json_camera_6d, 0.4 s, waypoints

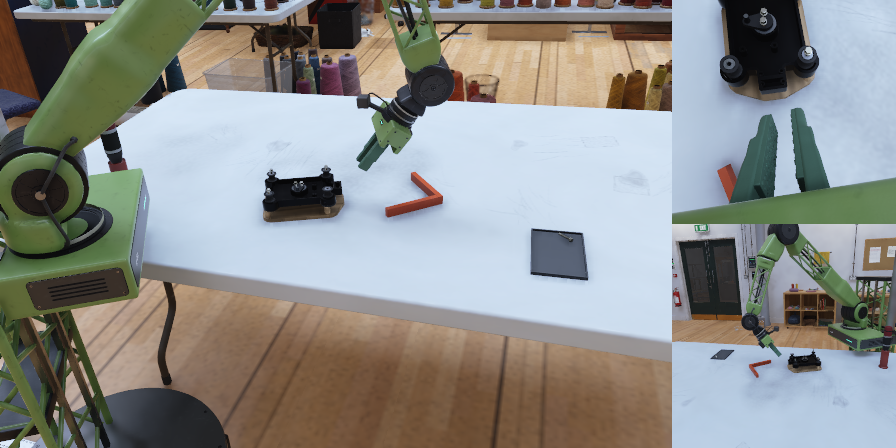R 53 -126 1298, -54 68 50, -12 -65 75, 16. Base. Camera 653, -7 -85 -52
{"arm": {"position": [0.053, -0.126, 1.298], "rotation": [-0.830, -0.349, -0.435, -0.120, -0.650, 0.750], "gripper": 0.016}, "base": [0.000, 0.000, 0.000]}

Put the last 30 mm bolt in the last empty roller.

{"arm": {"position": [0.137, -0.099, 1.261], "rotation": [-0.762, -0.006, -0.648, -0.367, -0.820, 0.440], "gripper": 0.016}, "base": [0.000, 0.000, 0.000]}
